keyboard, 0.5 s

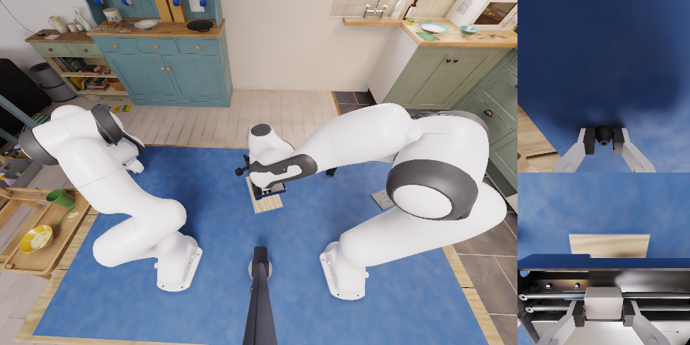R 7 703 450, 0 100 0, -25 0 97, 38. L -744 888 606, 0 100 0, 95 0 -30, 19. Camera 901, 0 83 55, 100 0 0

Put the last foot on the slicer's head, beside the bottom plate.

R> r1 z15 L> x5
